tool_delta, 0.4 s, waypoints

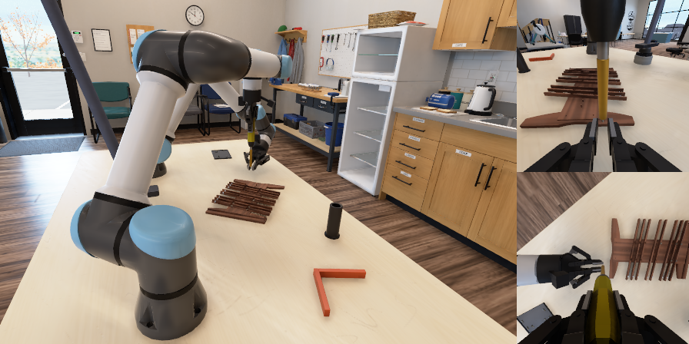R -21 271 1202, 1 100 -1, -25 -1 -97, 29. L -13 458 1225, -28 38 -88, -95 1 30, 14. Camera 521, 1 37 93, 100 -3 0

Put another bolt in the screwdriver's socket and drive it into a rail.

R501510494500500500490 L502501484500500499501
